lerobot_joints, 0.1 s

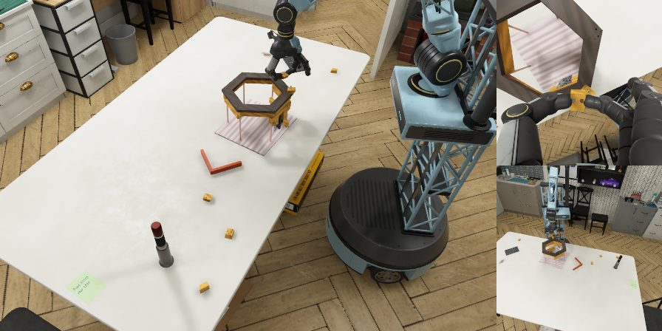R joints -17 20 -20 116 6 47 135, 610 -9 265, -3 -4 -100, -78 -63 5, 16, tips 0 -23 158, 30 95 176, 0 16 160, -30 95 176. Torso joints 505. Base. Camera 581 1306 1154, 9 -67 -73, -99 -13 0
{"j1.pos": -17.1, "j2.pos": 20.4, "j3.pos": -19.9, "j4.pos": 116.3, "j5.pos": 5.9, "j6.pos": 46.5, "j7.pos": 135.0, "grip.pos": 11, "thumb_x.pos": 0.0, "thumb_y.pos": -23.3, "thumb_z.pos": 157.9, "index_x.pos": 30.3, "index_y.pos": 94.8, "index_z.pos": 176.5, "middle_x.pos": 0.0, "middle_y.pos": 16.4, "middle_z.pos": 160.1, "ring_x.pos": -30.3, "ring_y.pos": 94.7, "ring_z.pos": 176.3, "t1.pos": 504.8, "forward.pos": 0.0, "left.pos": 0.0, "turn_left.pos": 0.0}

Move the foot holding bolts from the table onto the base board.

{"j1.pos": -20.9, "j2.pos": 20.5, "j3.pos": -19.7, "j4.pos": 114.4, "j5.pos": 6.0, "j6.pos": 48.6, "j7.pos": 141.0, "grip.pos": 1, "thumb_x.pos": 0.0, "thumb_y.pos": -19.6, "thumb_z.pos": 156.5, "index_x.pos": 30.3, "index_y.pos": 95.6, "index_z.pos": 175.8, "middle_x.pos": 0.0, "middle_y.pos": 10.5, "middle_z.pos": 157.7, "ring_x.pos": -30.3, "ring_y.pos": 94.8, "ring_z.pos": 176.2, "t1.pos": 504.7, "forward.pos": 0.0, "left.pos": 0.0, "turn_left.pos": 0.0}
